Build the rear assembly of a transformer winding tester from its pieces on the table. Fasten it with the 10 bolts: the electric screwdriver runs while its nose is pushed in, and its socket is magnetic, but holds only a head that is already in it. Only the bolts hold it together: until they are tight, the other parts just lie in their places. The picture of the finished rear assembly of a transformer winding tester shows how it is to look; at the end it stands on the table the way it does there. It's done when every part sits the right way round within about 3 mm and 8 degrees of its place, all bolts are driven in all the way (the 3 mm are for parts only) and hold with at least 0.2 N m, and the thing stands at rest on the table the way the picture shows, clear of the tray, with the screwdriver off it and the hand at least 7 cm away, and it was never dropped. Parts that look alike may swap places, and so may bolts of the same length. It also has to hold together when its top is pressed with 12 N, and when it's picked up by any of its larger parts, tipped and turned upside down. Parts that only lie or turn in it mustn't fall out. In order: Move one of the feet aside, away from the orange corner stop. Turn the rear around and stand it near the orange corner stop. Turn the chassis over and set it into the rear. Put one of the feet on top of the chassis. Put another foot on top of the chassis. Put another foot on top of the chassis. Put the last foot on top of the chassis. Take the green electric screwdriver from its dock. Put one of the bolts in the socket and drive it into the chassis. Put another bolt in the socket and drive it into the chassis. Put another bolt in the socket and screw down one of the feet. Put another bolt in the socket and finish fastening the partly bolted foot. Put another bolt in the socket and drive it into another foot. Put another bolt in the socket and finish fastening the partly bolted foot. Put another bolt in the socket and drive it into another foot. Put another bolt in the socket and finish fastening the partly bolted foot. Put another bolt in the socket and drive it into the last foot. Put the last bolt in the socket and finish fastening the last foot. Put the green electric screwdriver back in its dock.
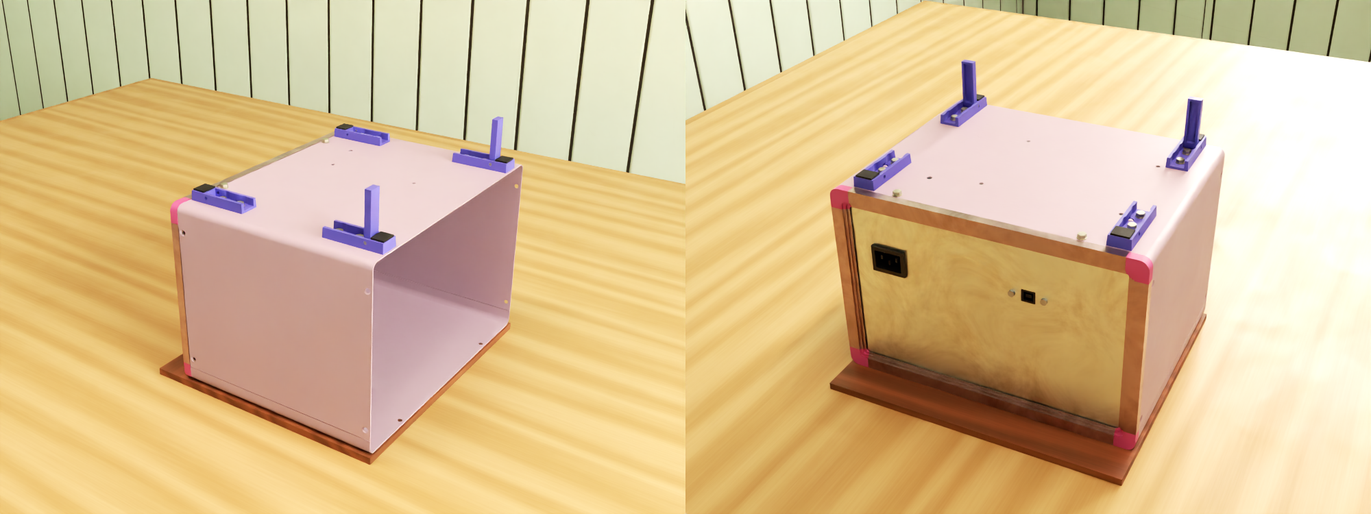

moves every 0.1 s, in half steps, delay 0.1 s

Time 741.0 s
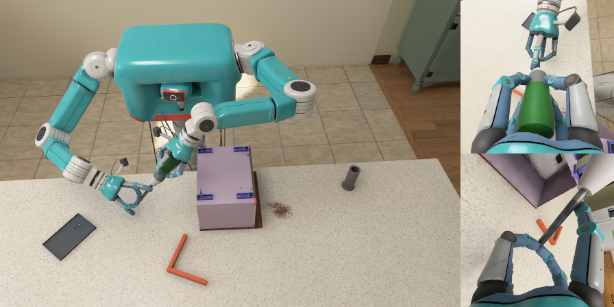C549 R432739409583552479484485402000t500495610i575500622m500506610r425500622e343732474 L455708417441577476437474573028t500523622i521500623m500482622r479500622e555670453

R504494501493510498500m500491493 Li461496470r538496472
R503496503485520496500 Li461496470r538496472
R501496504492510497500 Li461496470r538496472
R500494503508488503500 Li461496470r538496472
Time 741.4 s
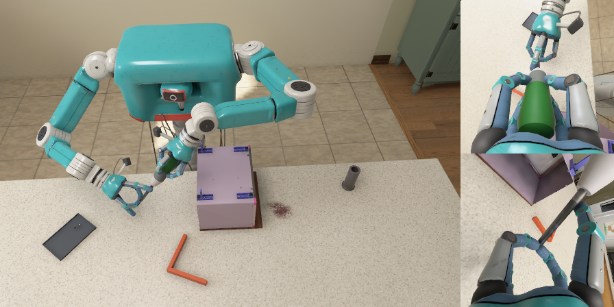C549 R433739408582550470478480405000t500495611i575500622m500506611r425500622e342734476 L455708417441577475437475573028t500523622i521500623m500482622r479500622e555670453

R501494499518474507500 Li461496470r538496472
R501494499521472507500 Li461496470r538496472
R500496500515480504500 Li461496470r538496472
R497496500 Li461496470r538496472
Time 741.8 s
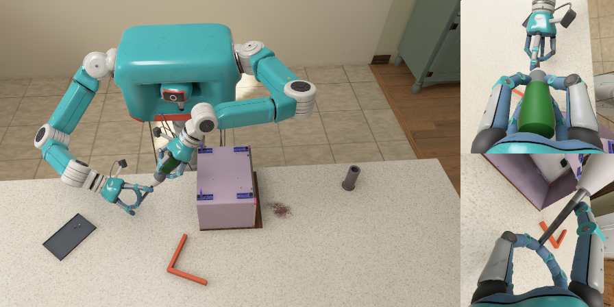C549 R433739409583555489493491401000t500495611i575500622m500506611r425500622e344730470 L455708417441577475437475573028t500523622i521500623m500482622r479500622e555670453

R499500501501498501500 Li461496470r538496472
R499500501 Li461496470r538496472
Li461496470r538496472
Li461496470r538496472
Li461496470r538496472
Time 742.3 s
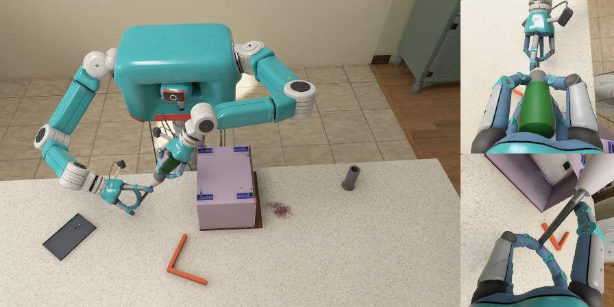C549 R432739409583556492495493400000t500495611i575500622m500506611r425500622e345729468 L455709417441577475437475573028t500523622i521500623m500482622r479500622e555670453

Li461496470r538496472
Li461496470r538496472
R501496501 Li461496470r538496472
R503496503 Li461496470r538496472
Li461496470r538496472
Rt500503498m500494496 Li461496470r538496472
Rt500500499m500499499 Li461496470r538496472
Rt500499500m500501500 Li461496470r538496472
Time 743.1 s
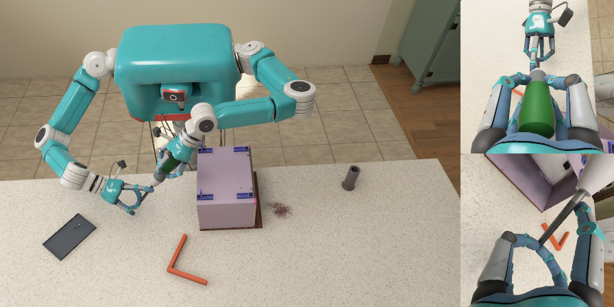C549 R433739409582556492495493400000t500495611i575500622m500506611r425500622e345729468 L455708417441577475437475573028t500523622i521500623m500482622r479500622e555670453

Rt500497500m500503500 Li460496470r538496472
Rt500496500m500504500 Li460496470r538496472
Rt500494500i504500498m500506500r496500498 Li460496470r538496472
Rt500495500i512500493r488500494 Li461496470r538496472
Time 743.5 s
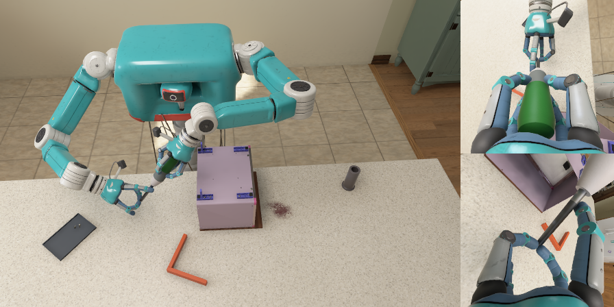C549 R433739409582556492495493400002t500492611i575500622m500508611r425500622e345729468 L455708417441577476437475573028t500523622i521500623m500482622r479500622e555670453

Ri514500492r487500492 Li461496470r538496472
R499496501i512500493r489500493 Li461496470r538496472
R496498501i508500495r494500496 Li461496470r538496472
R493500501i507500495r495500496 Li461496470r538496472
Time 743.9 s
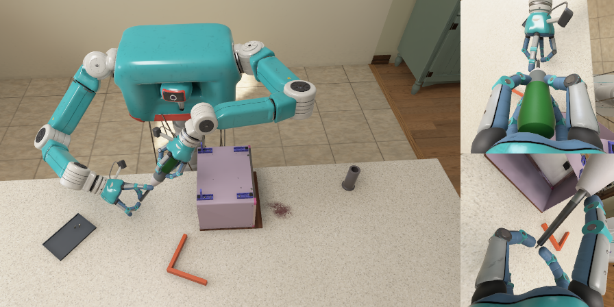C549 R433739409583556492495493400012t500487611i588500615m500513611r413500616e345729468 L455708417441577476437475573028t500523622i521500623m500482622r479500622e555670453

R490504501i506500495 Li461496470r538496472
R486506500r495500496 Li461496470r538496472
R484508498r494500495 Li461496470r538496472
R487506498i502500499 Li461496470r538496472
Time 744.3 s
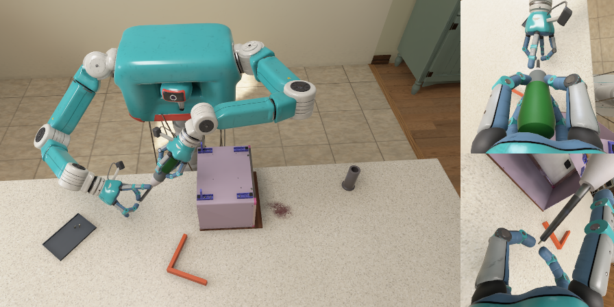C549 R431740408582556492495493400012t500487611i595500610m500513611r408500612e345729469 L455708417441577476437475573028t500523622i521500623m500482622r479500622e555670453

Li461496470r538496472
Li461496470r538496472
Li461496470r538496472
Li461496470r538496472
Li461496470r538496472
Li461496470r538496472
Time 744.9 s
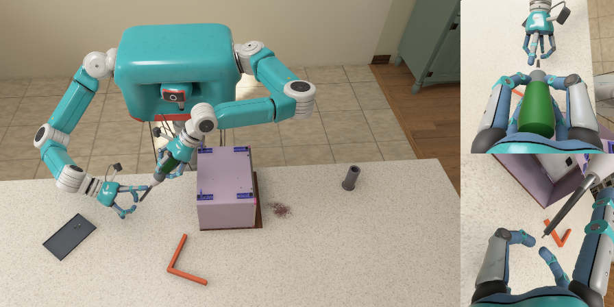C549 R429741408582556492495493400012t500487611i596500608m500513611r404500609e344729470 L455708417441577476437475573028t500523622i521500623m500482622r479500622e555670453

Li461496470r538496472
Li461496470r538496472
Li461496470m501538467r538496472
Li461496470r538496472
Li461496470r538496472
Li461496470r538496472
Li461496470r538496472
Li461496470r538496472
Li461496470r538496472
Li461496470r538496472
Li461496470r538496472
Li461496470r538496472
Li461496470r538496472
Li461496470r538496472
Li461496470r538496472
Li461496470r538496472
Li461496470r538496472
Li461496470r538496472
Li461496470r538496472
Li461496470r538496472
Li461496470r538496472
